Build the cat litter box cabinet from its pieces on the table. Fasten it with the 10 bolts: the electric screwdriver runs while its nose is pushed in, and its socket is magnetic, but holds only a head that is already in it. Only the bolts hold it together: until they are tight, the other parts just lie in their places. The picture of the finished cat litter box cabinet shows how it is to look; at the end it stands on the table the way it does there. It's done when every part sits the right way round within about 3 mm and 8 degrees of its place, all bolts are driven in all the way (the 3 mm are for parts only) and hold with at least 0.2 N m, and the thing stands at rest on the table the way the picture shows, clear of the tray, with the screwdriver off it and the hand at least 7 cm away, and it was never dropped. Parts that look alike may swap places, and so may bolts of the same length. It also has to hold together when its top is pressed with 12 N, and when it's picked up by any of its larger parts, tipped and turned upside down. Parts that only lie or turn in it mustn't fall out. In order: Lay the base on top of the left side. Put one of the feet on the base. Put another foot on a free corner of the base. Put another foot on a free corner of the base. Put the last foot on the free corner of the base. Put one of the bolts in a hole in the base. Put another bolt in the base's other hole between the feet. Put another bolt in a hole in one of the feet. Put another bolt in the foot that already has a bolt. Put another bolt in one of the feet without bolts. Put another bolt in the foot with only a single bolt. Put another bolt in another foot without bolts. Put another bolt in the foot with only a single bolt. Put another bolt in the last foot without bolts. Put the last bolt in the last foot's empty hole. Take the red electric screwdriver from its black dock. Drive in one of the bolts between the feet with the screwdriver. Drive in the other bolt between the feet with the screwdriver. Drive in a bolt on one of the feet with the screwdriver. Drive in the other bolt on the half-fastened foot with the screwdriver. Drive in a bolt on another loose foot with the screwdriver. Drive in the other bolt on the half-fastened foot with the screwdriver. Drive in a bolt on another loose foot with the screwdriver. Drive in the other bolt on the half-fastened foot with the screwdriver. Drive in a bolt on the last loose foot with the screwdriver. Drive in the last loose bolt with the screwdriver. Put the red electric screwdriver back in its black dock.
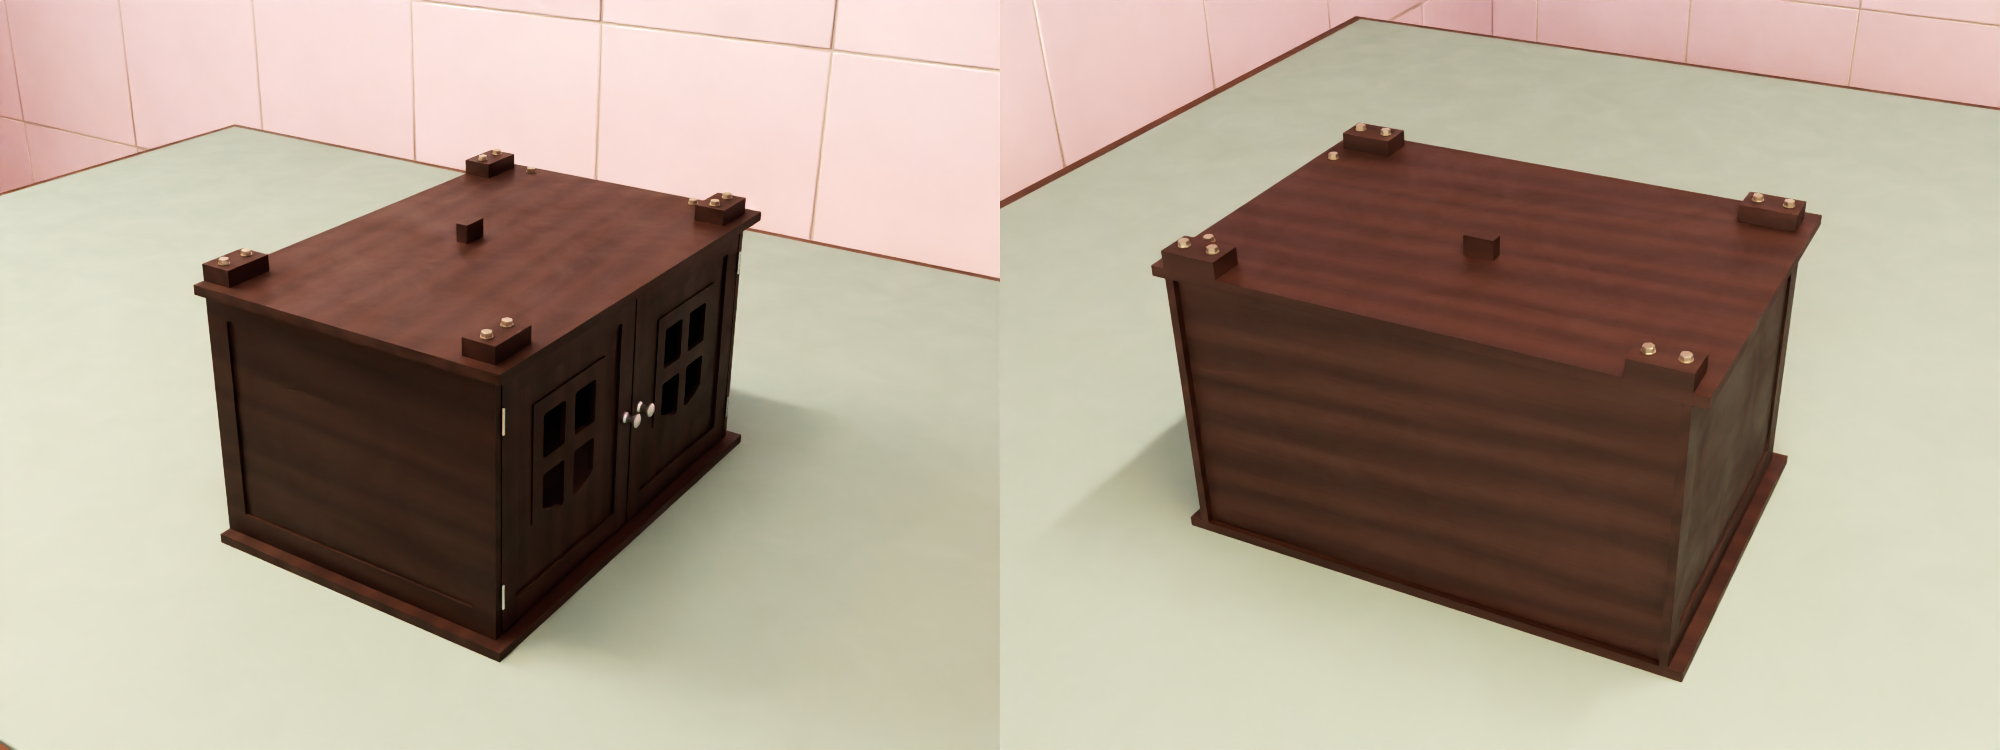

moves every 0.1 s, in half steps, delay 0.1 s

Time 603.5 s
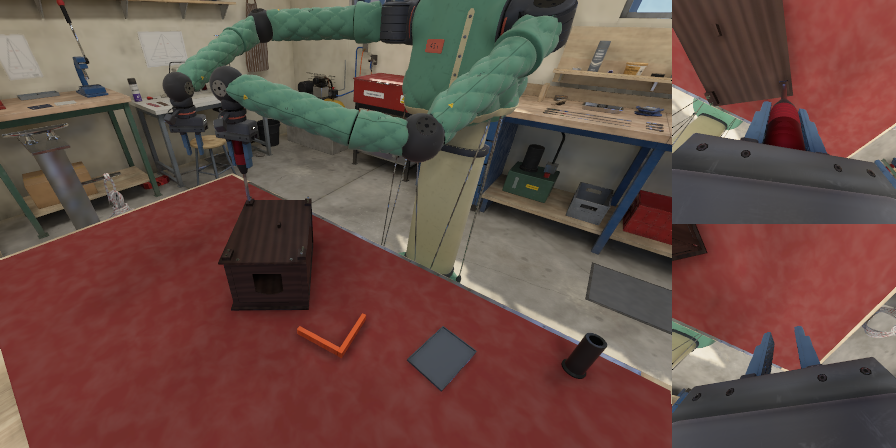C534 R377600508500600500400500492030e428504617 L432590459501600502406500535036e555559437

hold
hold
hold
hold
hold
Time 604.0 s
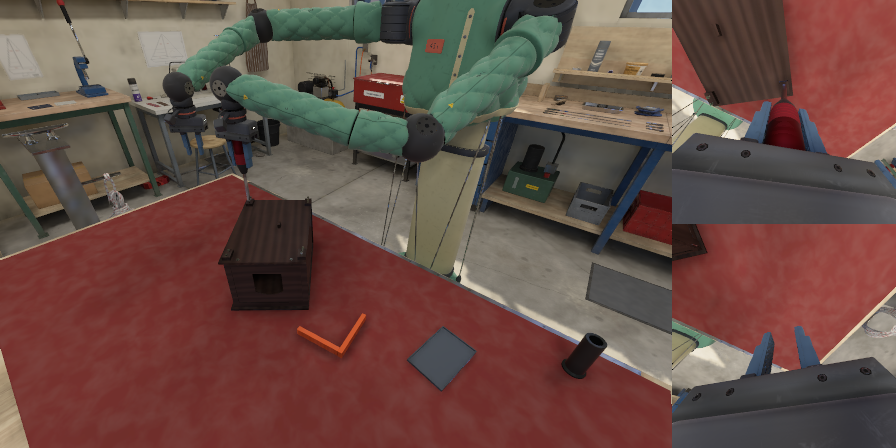C534 R377599508500600500400500492030e428504617 L432590459501600502406500535036e555559437

hold
hold
hold
hold
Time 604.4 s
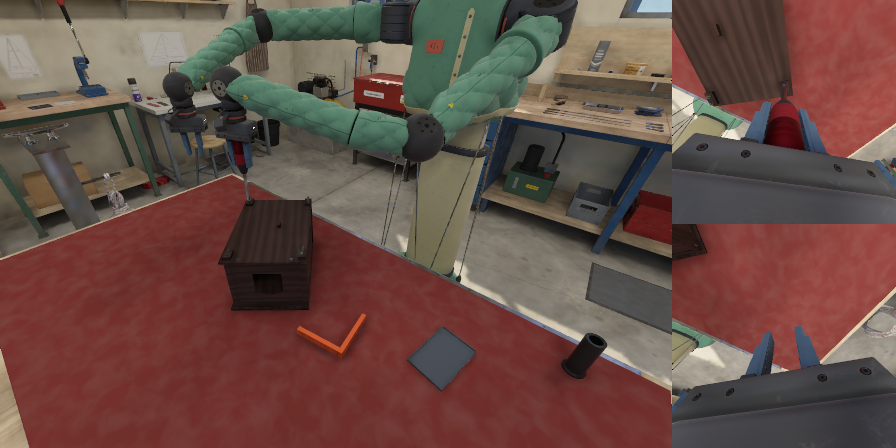C534 R377599508500600500400500492030e428504617 L432590459501600502406500535036e555559437

hold
hold
hold
hold
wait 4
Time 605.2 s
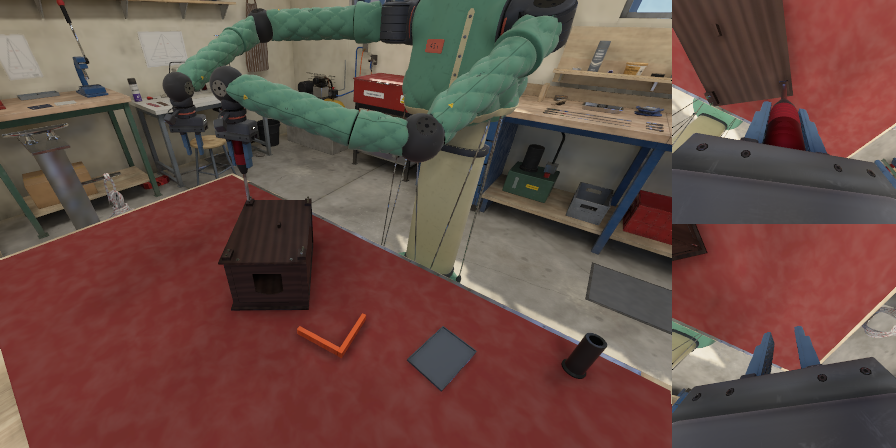C534 R377599508500600500400500492030e428504617 L432590459501600502406500535036e555559437

hold
hold
hold
hold
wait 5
